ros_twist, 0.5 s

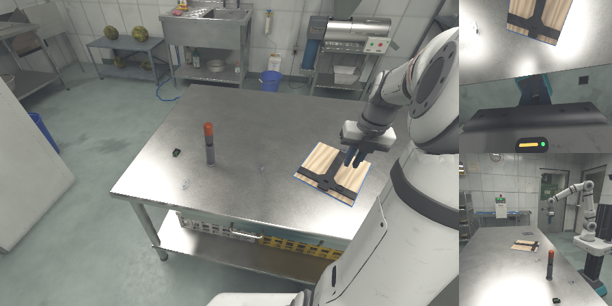R 450 -195 281, 0 1 -100, -28 -96 0, 12. Base. Head 0 43. Camera 10 148 732, 73 1 -69, 1 -100 0

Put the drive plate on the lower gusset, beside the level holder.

twist: {linear: {x: 0.037, y: 0.076, z: 0.001}, angular: {x: 0.01, y: 0.01, z: 0.23}}
gripper: {position: 0.012}
cmd_vel: {linear: {x: 0.160, y: 0.000}, angular: {z: -0.431}}
head: {pan: 0.00, tilt: 0.00}
